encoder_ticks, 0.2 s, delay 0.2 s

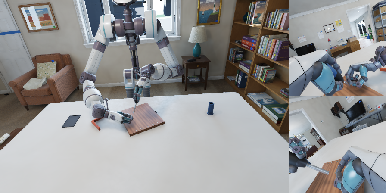R joints 33 29 -43 77 110 -50 -12, 600 10 56, -45 78 -43, 87 50 0, 0, tips 24 49 133, 28 64 136, 9 55 85. L joints 7 26 -28 130 -2 -57 45, 540 57 179, 36 -29 -89, -92 2 -39, 21, tips 22 -37 153, 35 -79 154, 9 -78 155. Torso joints 562. Base. Camera 1546 199 760, -87 -7 -49, -4 100 -9
2428,2373,1558,2924,3295,1478,1913,0,24,49,133,28,64,136,9,55,85,2129,2348,1732,3526,2028,1396,2555,21,22,-37,153,35,-79,154,9,-78,155,562,0,0,2048

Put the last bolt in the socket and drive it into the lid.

2424,2377,1553,2941,3291,1483,1938,0,25,52,131,28,63,135,9,55,85,2129,2348,1733,3527,2028,1395,2555,7,25,-69,141,31,-63,149,9,-63,147,562,0,0,2048
